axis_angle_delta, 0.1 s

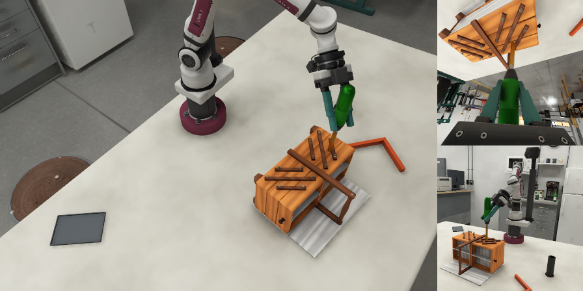R 488 -1 290, 56 -37 -74, 56 83 0, 32. Camera 645 -603 921, -44 45 -78, 77 64 -6

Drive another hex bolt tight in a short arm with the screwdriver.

position: 0.0 0.0 0.7; rotation: -0.03 -0.85 -0.53 0.1; gripper: 0.1
